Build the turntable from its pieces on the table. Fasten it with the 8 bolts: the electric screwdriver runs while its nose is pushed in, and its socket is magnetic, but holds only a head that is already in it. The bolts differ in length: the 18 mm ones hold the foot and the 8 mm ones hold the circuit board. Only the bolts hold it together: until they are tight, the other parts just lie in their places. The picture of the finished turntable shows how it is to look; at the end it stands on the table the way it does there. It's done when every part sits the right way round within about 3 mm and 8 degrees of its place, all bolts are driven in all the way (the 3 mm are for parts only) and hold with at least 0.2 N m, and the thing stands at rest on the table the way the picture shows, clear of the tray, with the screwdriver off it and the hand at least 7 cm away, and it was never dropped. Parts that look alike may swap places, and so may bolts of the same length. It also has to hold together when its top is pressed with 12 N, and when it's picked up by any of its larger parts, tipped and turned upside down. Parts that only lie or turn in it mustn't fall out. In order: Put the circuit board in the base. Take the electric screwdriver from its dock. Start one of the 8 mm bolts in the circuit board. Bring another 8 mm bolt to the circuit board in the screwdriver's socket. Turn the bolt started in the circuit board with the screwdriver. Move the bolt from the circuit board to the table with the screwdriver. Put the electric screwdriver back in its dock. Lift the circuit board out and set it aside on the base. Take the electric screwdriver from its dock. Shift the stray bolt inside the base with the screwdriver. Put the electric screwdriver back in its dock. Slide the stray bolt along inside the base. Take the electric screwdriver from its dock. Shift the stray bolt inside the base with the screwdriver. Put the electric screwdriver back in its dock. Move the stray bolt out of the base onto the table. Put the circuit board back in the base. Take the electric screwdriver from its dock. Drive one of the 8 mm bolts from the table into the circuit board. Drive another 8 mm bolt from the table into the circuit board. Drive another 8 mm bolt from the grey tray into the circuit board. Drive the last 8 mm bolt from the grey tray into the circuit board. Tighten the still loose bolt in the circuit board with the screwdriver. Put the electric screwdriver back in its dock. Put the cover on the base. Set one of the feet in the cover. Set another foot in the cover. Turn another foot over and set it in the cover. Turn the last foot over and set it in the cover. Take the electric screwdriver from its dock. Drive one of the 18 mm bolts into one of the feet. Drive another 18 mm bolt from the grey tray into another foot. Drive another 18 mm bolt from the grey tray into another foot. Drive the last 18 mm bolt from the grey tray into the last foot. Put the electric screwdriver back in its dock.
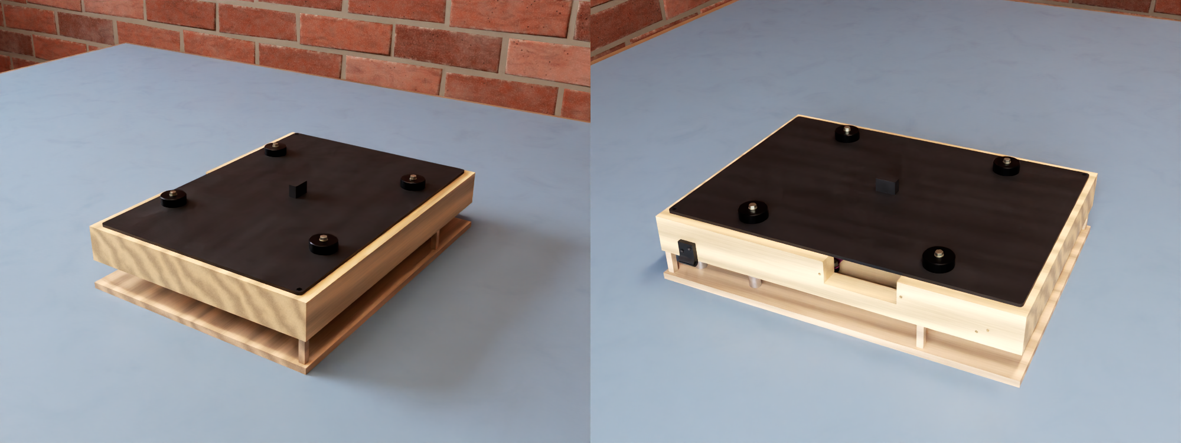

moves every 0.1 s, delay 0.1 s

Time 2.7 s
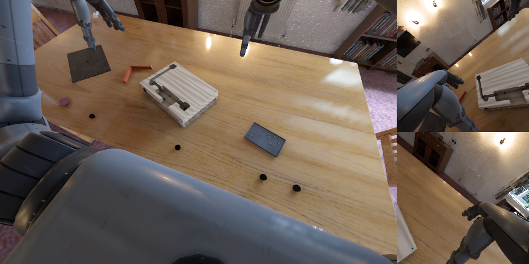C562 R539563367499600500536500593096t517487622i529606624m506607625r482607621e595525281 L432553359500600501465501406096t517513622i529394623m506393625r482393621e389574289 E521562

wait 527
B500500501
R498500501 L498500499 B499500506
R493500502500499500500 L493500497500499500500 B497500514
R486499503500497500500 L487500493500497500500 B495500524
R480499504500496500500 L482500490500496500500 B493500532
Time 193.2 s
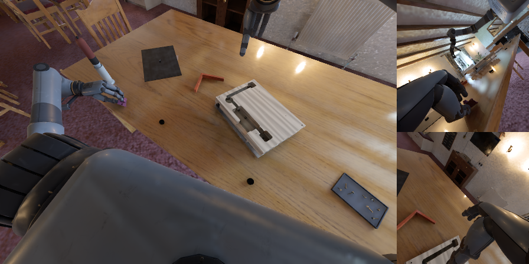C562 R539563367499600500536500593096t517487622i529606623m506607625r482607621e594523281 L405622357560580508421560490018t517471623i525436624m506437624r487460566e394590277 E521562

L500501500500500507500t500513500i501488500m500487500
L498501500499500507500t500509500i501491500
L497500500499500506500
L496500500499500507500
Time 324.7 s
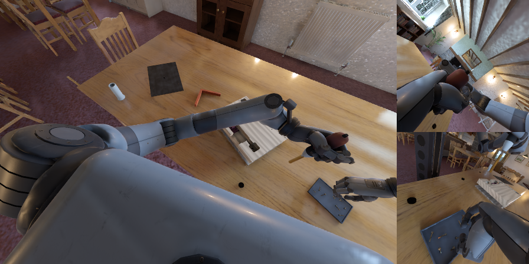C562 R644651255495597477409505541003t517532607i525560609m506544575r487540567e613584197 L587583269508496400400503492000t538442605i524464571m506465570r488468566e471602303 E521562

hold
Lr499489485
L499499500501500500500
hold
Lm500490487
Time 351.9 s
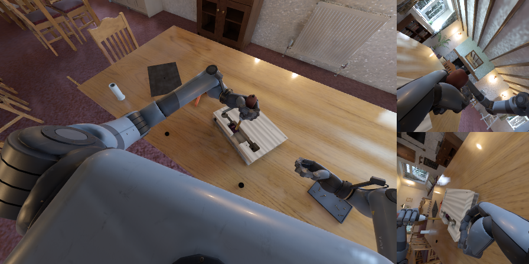C562 R594631281402498520515558580000t517540608i524550609m506544573r487540564e591596177 L546597313509497400400501491000t538442605i524464571m506465570r488468565e443601308 E521562

hold
hold
Li501493485
hold
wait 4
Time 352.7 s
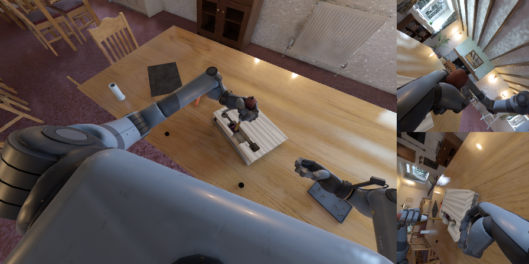C562 R594631281402498520515558580000t517540608i524550609m506544573r487540564e591596178 L546598313509497400400501491000t538442605i524464571m506465570r488469565e444601308 E521562

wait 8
Lr499489487
hold
hold
hold
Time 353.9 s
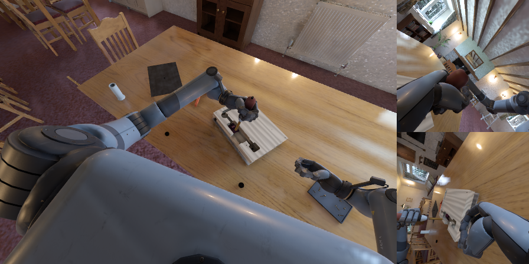C562 R594631281402498520515558580000t517540608i524550609m506544573r487540564e591596178 L546598313509497400400501491000t538442605i524464571m506465570r488468566e444601308 E521562

hold
hold
hold
hold
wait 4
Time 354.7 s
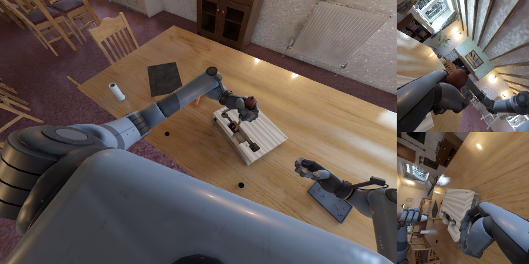C562 R594631281402498520515558580000t517540608i524550609m506544573r487540564e591596178 L546598313509497400400501491000t538442605i524464571m506465570r488468566e444601308 E521562

hold
hold
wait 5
Lr499489486
hold
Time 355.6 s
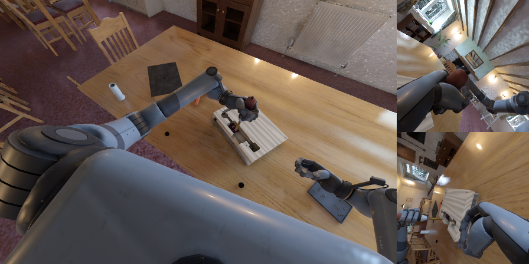C562 R594631281402498520515558580000t517540608i524550609m506544573r487540564e591596178 L546598313509497400400501491000t538442605i524464571m506465570r488468565e444601308 E521562

hold
hold
hold
hold
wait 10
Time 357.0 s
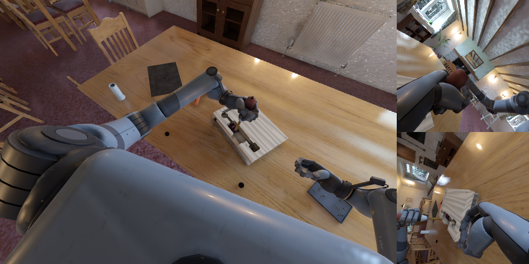C562 R594631281402498520515558580000t517540608i524550609m506544573r487540564e591596178 L546598313509497400400501491000t538442605i524464571m506465570r488468565e444601308 E521562

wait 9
Li501493484
hold
hold
hold
hold
L500502500
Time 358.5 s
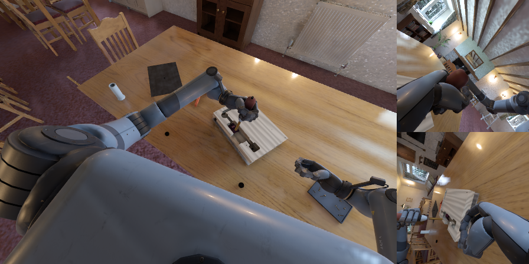C562 R594631281402498520515558580000t517540608i524550609m506544573r487540564e591596178 L546598313509497400400501491000t538442605i524464571m506465570r488468565e444601308 E521562

L500505500m500489488
L499509499501501500500
L498511498
L498511499
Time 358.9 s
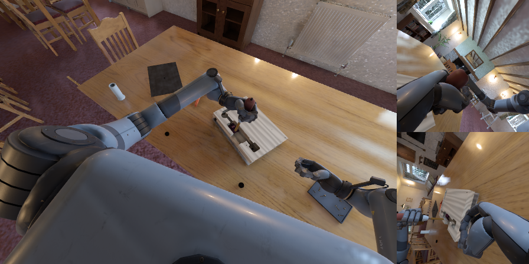C562 R594631281402498520515558580000t517540608i524550609m506544573r487540564e591596177 L546601312508497400400501492000t538442605i524464571m506465570r488468565e444602307 E521562

L498510501i501493485
L498507501
L499504501
L500503500
